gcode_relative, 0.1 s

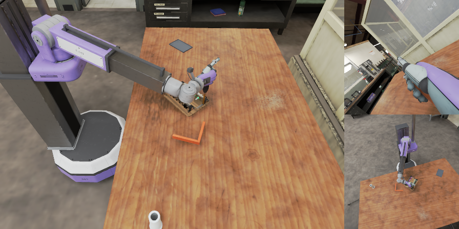R 803 -101 979, -6 99 -10, 100 7 2, 0, tips 65 95 80, 22 31 63, 6 27 63, -11 29 68, -27 37 73. Base. Camera 653 -1021 1655, -1 66 -75, 100 2 0

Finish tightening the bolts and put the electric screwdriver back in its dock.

G91 G1 X0.2 Y-0.1 Z1.1 A-0.2 B-0.2 C0.2 S0.0
